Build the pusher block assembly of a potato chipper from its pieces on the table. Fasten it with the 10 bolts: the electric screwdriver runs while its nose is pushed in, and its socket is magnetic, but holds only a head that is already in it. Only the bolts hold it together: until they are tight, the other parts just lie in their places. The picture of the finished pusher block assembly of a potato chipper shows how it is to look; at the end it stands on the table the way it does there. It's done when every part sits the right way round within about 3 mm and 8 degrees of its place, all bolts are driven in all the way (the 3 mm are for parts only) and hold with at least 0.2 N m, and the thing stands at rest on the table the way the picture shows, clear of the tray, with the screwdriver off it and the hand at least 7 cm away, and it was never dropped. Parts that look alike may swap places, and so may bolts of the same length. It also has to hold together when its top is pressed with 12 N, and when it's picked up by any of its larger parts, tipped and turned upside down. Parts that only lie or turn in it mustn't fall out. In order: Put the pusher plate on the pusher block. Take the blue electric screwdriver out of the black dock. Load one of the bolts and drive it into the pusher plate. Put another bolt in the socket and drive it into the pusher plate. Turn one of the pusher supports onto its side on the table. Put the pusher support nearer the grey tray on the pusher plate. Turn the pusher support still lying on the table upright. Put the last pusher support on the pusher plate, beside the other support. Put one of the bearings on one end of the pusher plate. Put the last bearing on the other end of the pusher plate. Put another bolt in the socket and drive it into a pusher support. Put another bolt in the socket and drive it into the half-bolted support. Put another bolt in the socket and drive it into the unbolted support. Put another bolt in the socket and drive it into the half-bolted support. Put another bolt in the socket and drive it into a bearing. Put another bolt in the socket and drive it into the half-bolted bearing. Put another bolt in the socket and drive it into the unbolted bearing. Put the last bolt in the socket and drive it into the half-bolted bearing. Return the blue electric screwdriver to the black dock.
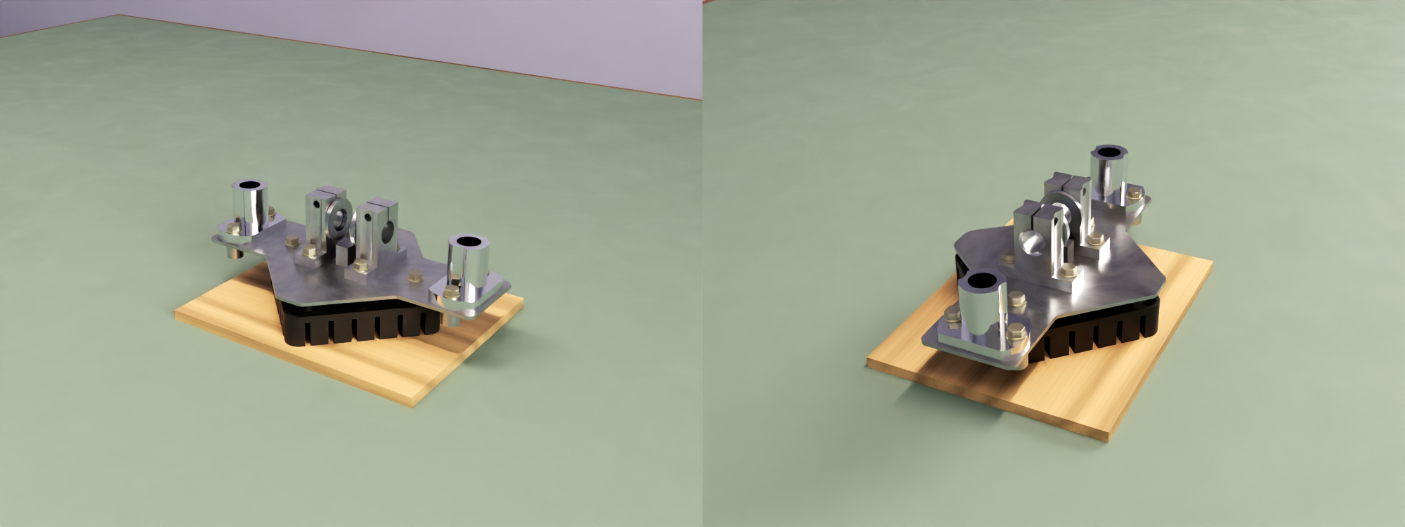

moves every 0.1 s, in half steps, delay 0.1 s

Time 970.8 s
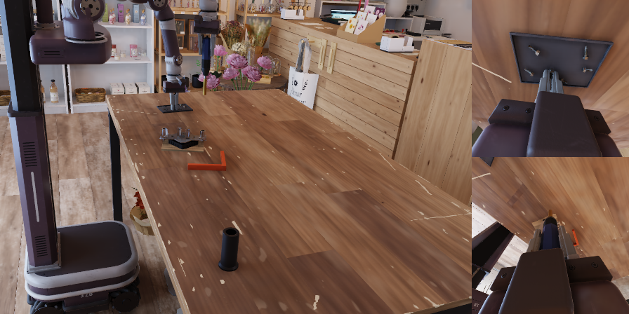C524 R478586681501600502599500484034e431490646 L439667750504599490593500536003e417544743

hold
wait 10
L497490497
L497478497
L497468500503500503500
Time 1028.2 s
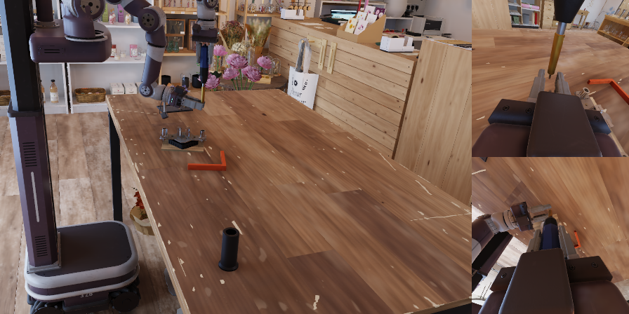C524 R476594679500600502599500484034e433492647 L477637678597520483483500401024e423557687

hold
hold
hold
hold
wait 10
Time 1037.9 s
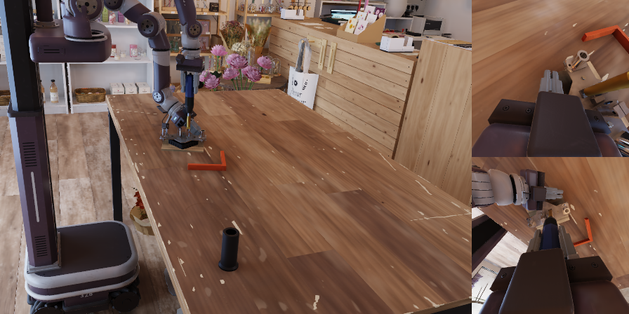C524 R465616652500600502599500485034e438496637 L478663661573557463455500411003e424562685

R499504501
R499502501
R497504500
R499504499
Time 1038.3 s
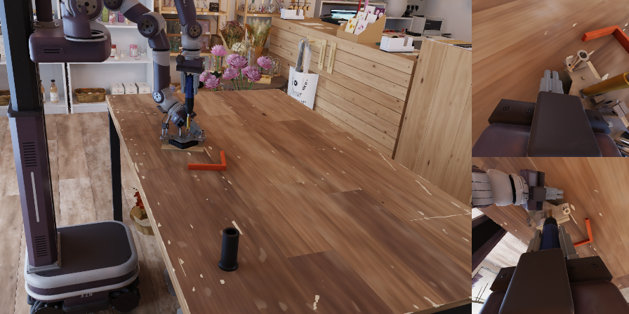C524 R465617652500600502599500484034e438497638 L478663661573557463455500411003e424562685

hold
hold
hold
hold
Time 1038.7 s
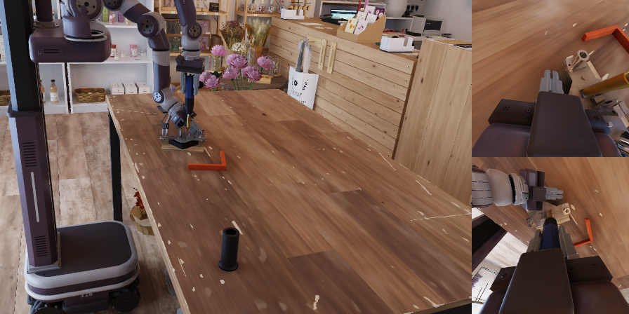C524 R465617652500600502599500484034e438497638 L478663661573557463455500411003e424562685

hold
R499504499
R499506499
R499508499
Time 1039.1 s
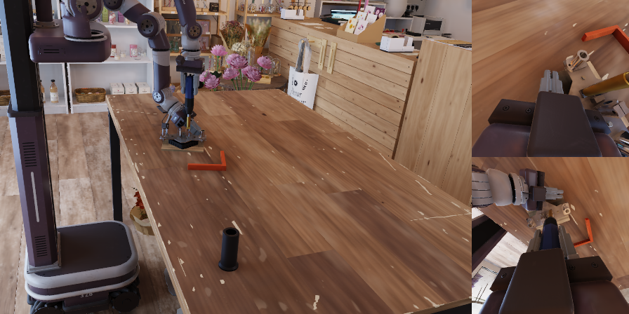C524 R465618652500600502599500484034e438497638 L478663661573557463455500411003e424562685

hold
hold
R499506501
hold
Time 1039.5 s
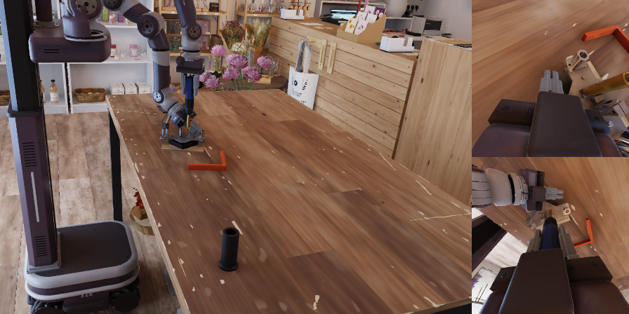C524 R465618652500600502599501484034e438498638 L478663661573557463455500411003e424562685

R497506500
hold
hold
R499506499
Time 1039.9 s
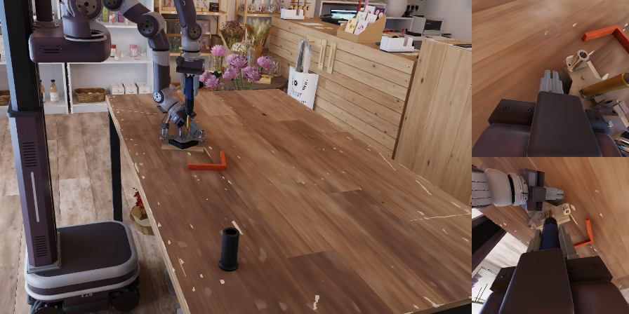C524 R465618652500600502599500485034e438498638 L478663661573557463455500411003e424562685

hold
hold
hold
hold
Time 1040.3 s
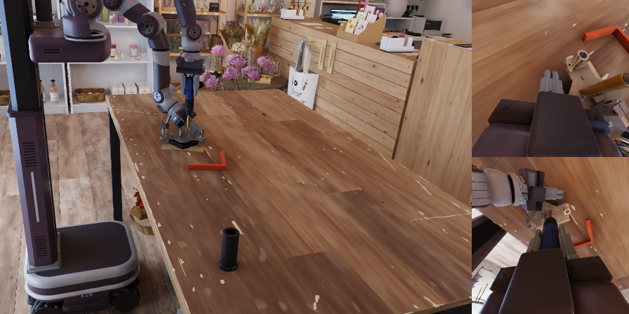C524 R465619652500600502599500484034e439498638 L478663661573557463455500411003e424562685

hold
hold
hold
R497506500
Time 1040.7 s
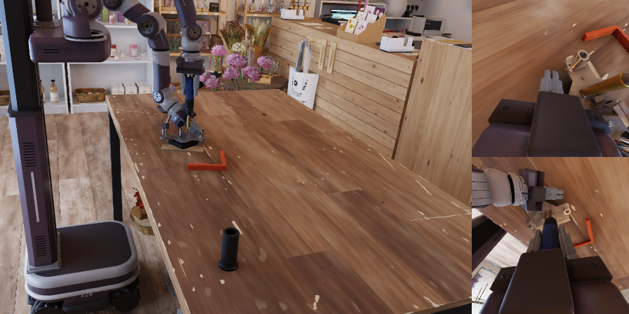C524 R465619652500600502599500484034e439498638 L478663661573557463455500411003e424562685

hold
hold
R497506497
hold
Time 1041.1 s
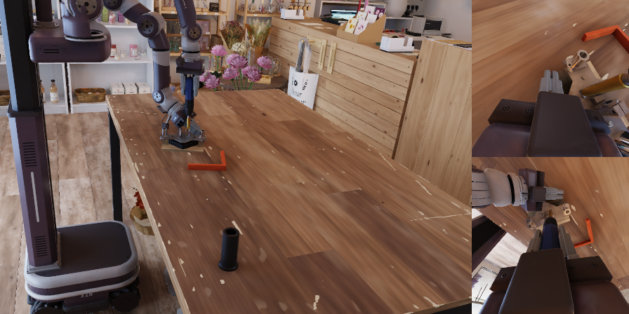C524 R465619652500600502599500485034e439498638 L478663661573557463455500411003e424562685

hold
R497506500
hold
hold
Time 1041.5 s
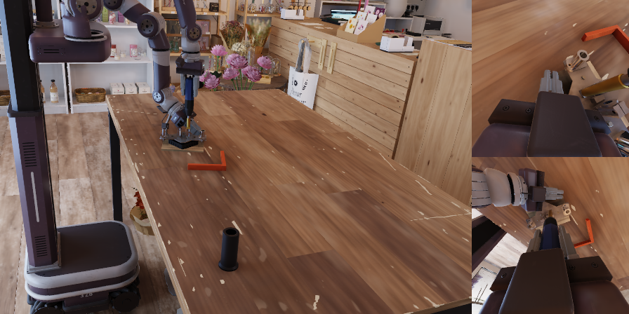C524 R465619652500600502599500484034e439499638 L478663661573557463455500411003e424562685

R497504500
hold
R500506500500504500490
R500506500500502500490
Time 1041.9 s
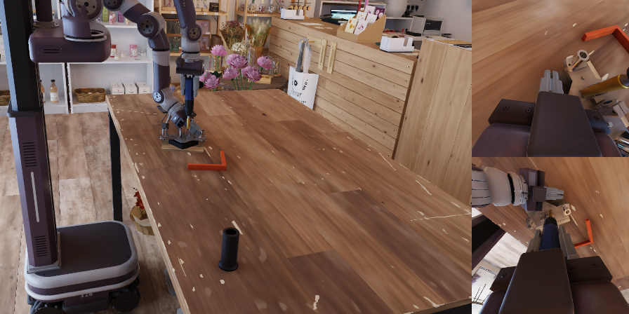C524 R465619652500600502599500485034e439499638 L478663661573557463455500411003e424562685

R497506500501500499490
R497506500
hold
hold
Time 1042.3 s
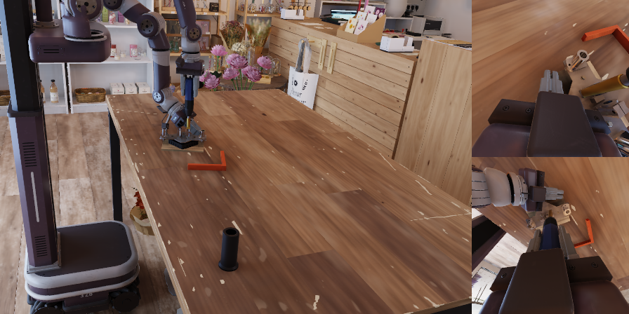C524 R465619652500600502599500485034e439499638 L478663661573557463455500411003e424562685

hold
hold
hold
hold
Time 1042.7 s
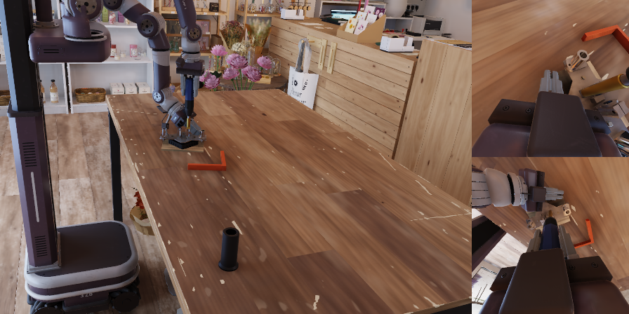C524 R465619652500600502599500485034e439499638 L478663661573557463455500411003e424562685

hold
hold
R497500500
R497496500
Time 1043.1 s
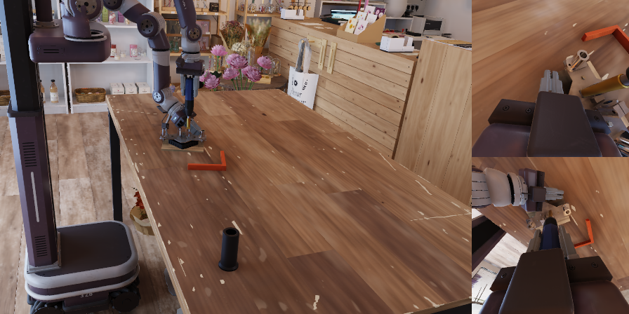C524 R465619652500600502599500485034e439499638 L478663661573557463455500411003e424562685

R497490500
R497486500
R497484500
R497482500
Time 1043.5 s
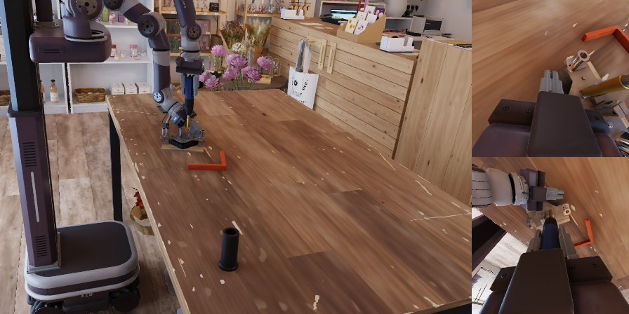C524 R465618652500600503599500485034e438497637 L478663661573557463455500411003e424562685

R497488500
R497494500
hold
hold
hold
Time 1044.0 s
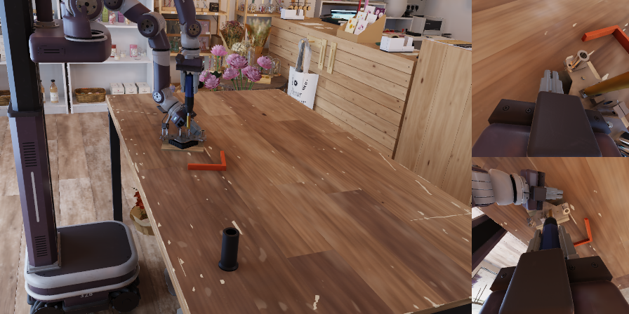C524 R465616652500600503599500485034e437496637 L478663661573557463455500411003e424562685

hold
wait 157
R499490501 L496492501
R499482501 L494478503
R500468506 L491466508503500500500
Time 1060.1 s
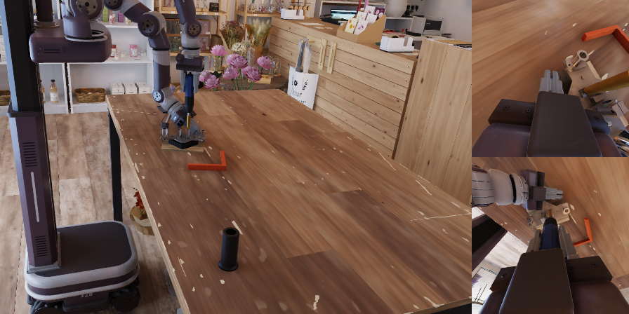C524 R465615652500600503599500485034e437495637 L478662662573558463455500411003e424560685

R499454510 L484464518506500500506
R501444521 L482464544513500499500
R508442534 L480466571524502499500
R518442552 L481476595533502499500
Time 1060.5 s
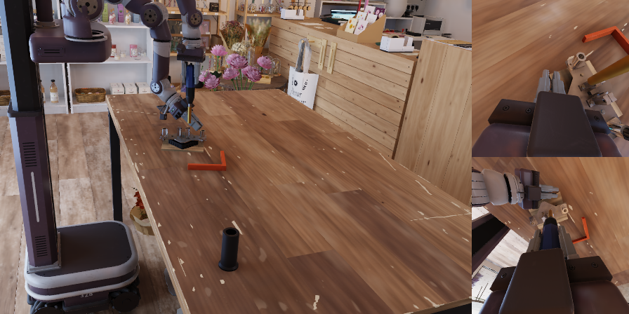C524 R466604656500600502599500485034e432489637 L474654670573561469454509412008e426550689

R527446567 L481490609538502501500
R531450571500500500500 L474496616540502503500
R532452572 L470492617541502504500
R527456567 L470492617541502507500
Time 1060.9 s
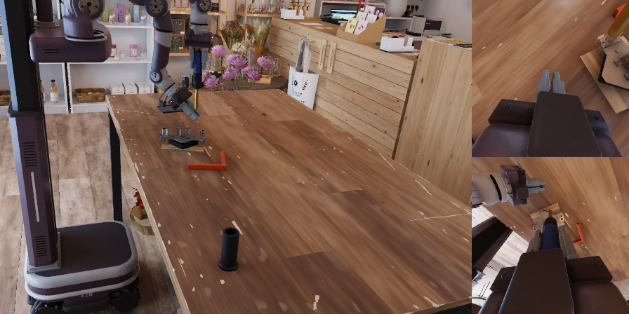C524 R473594670500600502599500485034e431488642 L469652694571569485452532418008e427544702

R522460559 L474490616540502511500
R517468545 L473490614540504514500
R508478531 L474492613538506516500
R504484518 L473496614537508517500
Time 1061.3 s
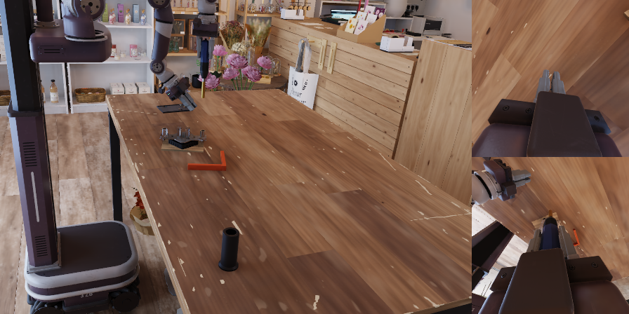C524 R477588680500600502599500485034e432489646 L464651718564577502445548432008e425537716

R504486510 L471496616534508520500
R501488504 L470494614532508521500
L469494613530508524500
R497494500 L467494612527510524500
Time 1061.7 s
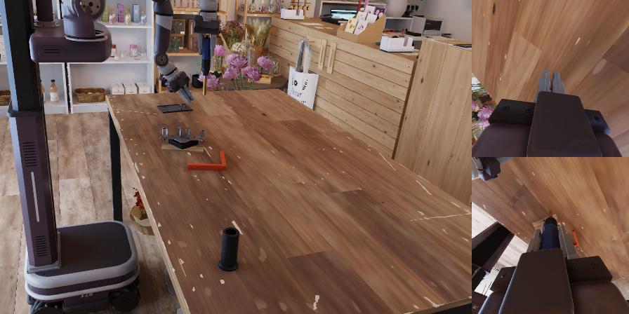C524 R478586682500600502599500485034e432489647 L458650742552584516433552448008e421533729

L467494606523512523500
R499494499 L473496586517510520500
L480498559513506516500
L486506531500502523500
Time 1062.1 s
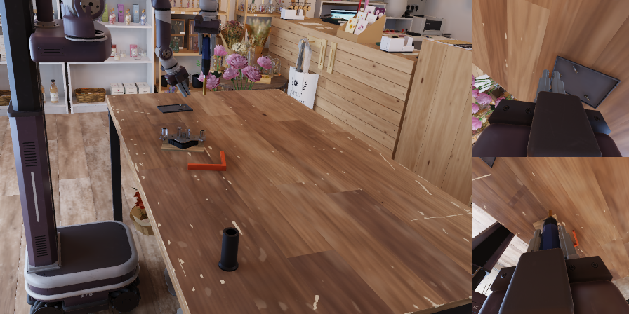C524 R478586682500600502599500485034e432489647 L453650759542588523422548459008e417531739

L487514507484500538500
L487518496476500547500
L487518490472500548500
L487514490483498540500
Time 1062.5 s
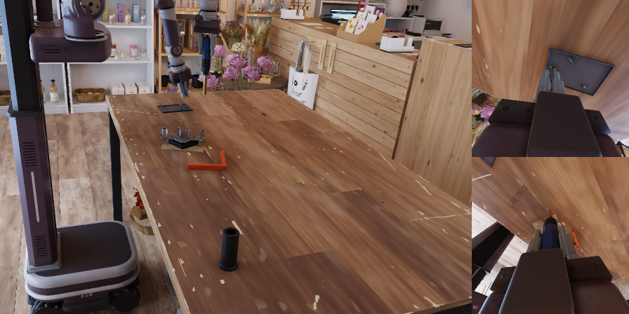C524 R478586682500600502599500485034e432489647 L450654759514599508412516455008e418533740

L489510497500498531500
L489508503521498530500
R497496497 L489506508537496534500
L491506511545498531500
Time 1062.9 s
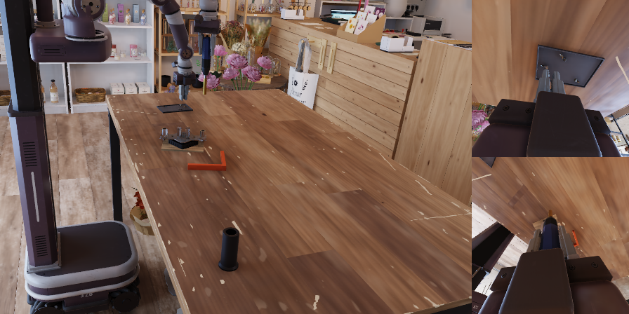C524 R478586682500600502599500485034e431489647 L448656760489598518412499453008e422540734

L496506510547500524500e527554445
Re503504503 L497508506535500516500
L499510501521500507500
L500508500
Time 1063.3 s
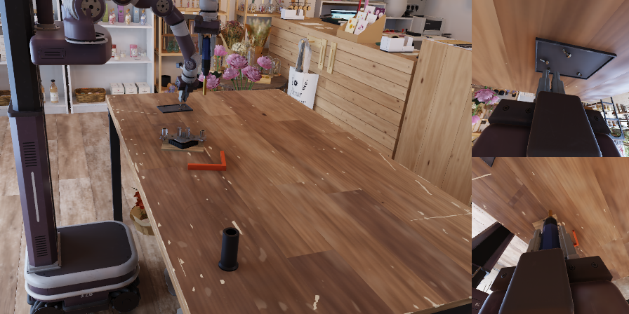C524 R478586682500600502599500485034e431489647 L448658762477588541412499453008e425548726

hold
hold
hold
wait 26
L494498503
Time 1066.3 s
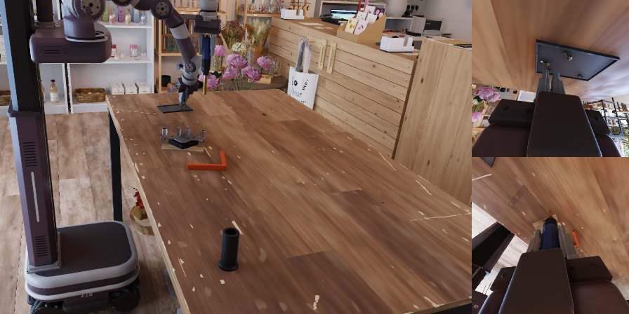C524 R478586682500600502599500485034e432489647 L448659762477588542412499453008e425550725

L491500508
L489502517
L484502524
L482506530
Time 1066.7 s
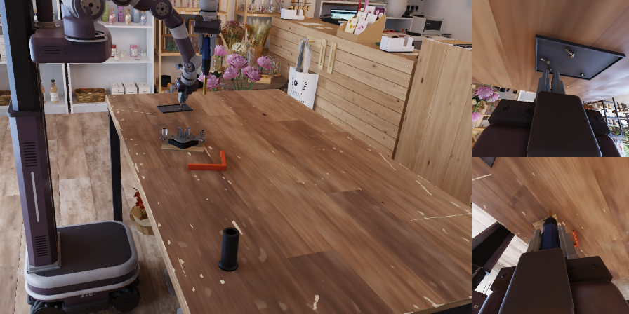C524 R478586682500600502599500485034e432489647 L446660766477588542412499453008e424550728

L482512532
L486516525
L490516513
L496512504
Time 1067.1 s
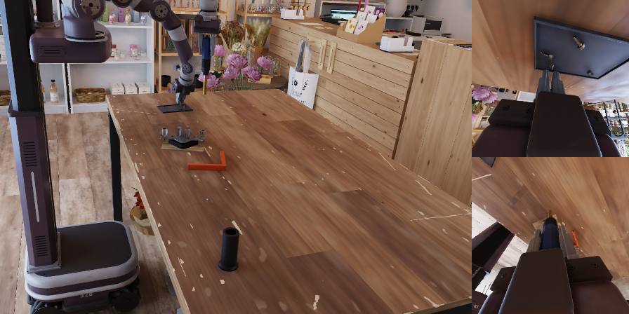C524 R478586682500600502599500485034e431489647 L443663771477588542412499453008e422554731

L497508500
L499502499
L497500497
hold
